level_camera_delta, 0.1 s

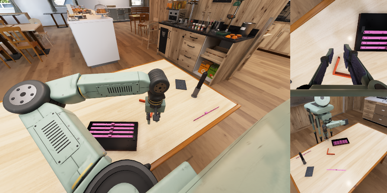R 41 448 277, -1 100 1, -100 -1 1, 30. Base. Head -30 45. Camera 579, 0 71 71, 100 0 0

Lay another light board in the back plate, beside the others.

R550498505500500499500 B500500500
